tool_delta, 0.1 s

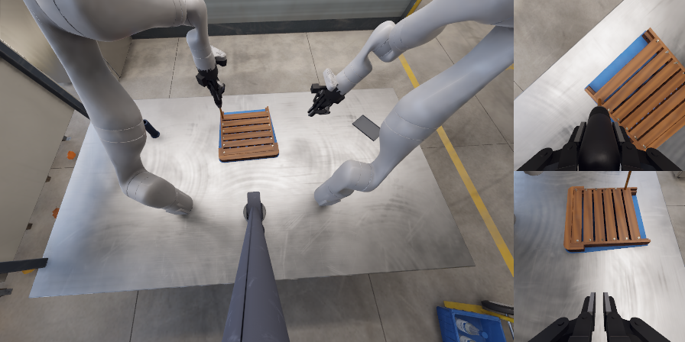R 248 608 522, -43 90 -2, -6 0 100, 10. L -187 594 612, 3 100 4, 80 0 -61, 35. Camera 800, 0 93 36, 100 0 0

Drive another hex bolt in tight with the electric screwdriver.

R500500500500500500499 L499500506500500500488
